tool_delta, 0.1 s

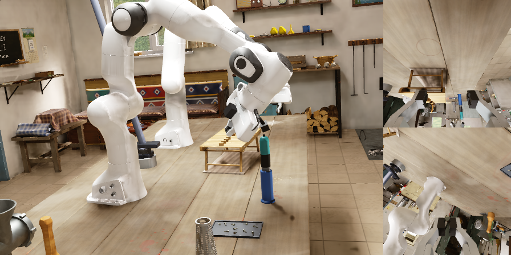R 90 320 1355, -61 74 30, 8 42 -90, 6. L 344 415 2100, -16 91 -39, 92 0 -38, 60. Camera 579, -2 22 98, 100 9 0

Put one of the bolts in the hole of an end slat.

R510454484500501481494 L500500500
